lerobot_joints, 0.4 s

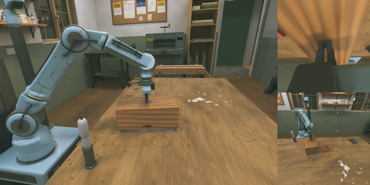R joints -24 34 8 87 -24 70 3, 542 270 149, -1 0 -100, 18 -98 0, 7. Torso joints 405. Base. Camera 664 -480 479, -20 91 -35, 98 19 -5
{"j1.pos": -24.1, "j2.pos": 33.7, "j3.pos": 7.7, "j4.pos": 87.2, "j5.pos": -23.9, "j6.pos": 70.3, "j7.pos": 3.3, "grip.pos": 10, "t1.pos": 405.0, "forward.pos": 0.0, "left.pos": 0.0, "turn_left.pos": 0.0}

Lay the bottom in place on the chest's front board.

{"j1.pos": -24.0, "j2.pos": 33.6, "j3.pos": 7.7, "j4.pos": 87.3, "j5.pos": -23.9, "j6.pos": 70.2, "j7.pos": 3.2, "grip.pos": 28, "t1.pos": 404.9, "forward.pos": 0.0, "left.pos": 0.1, "turn_left.pos": 0.0}
